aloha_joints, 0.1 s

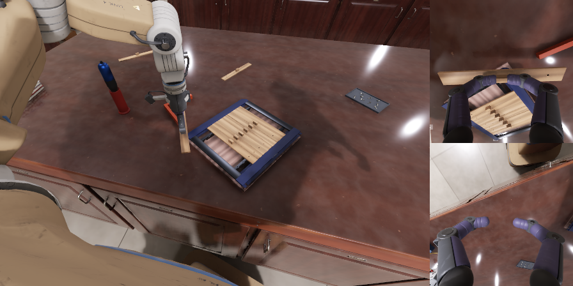R joints 137 39 -128 91 -83 33 52, 414 -367 237, 0 0 -100, 17 99 0, 39, tips 0 -28 130, 0 27 131. L joints 114 36 -129 89 -64 18 0, 439 339 80, -1 -2 -100, 78 63 -2, 13, tips 0 16 129, 0 -14 130. Torso joints 428. Base. Head 28 50. Camera 97 36 532, 56 30 -77, 47 -88 0
[1.992, 0.636, -2.243, 1.556, -1.126, 0.322, -0.003, 0.10, 0.000, 0.016, 0.129, 0.000, -0.014, 0.130, 2.388, 0.676, -2.229, 1.584, -1.447, 0.575, 0.914, 0.31, 0.000, -0.028, 0.130, 0.000, 0.027, 0.131, 0.428, 0.000, 0.000, 0.000, 0.489, 0.874]

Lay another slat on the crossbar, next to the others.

[1.950, 0.602, -2.191, 1.547, -1.140, 0.297, -0.310, 0.00, 0.000, 0.010, 0.127, 0.000, -0.006, 0.126, 2.378, 0.681, -2.229, 1.591, -1.438, 0.565, 0.922, 0.31, 0.000, -0.028, 0.130, 0.000, 0.027, 0.131, 0.432, 0.000, 0.000, 0.000, 0.489, 0.874]
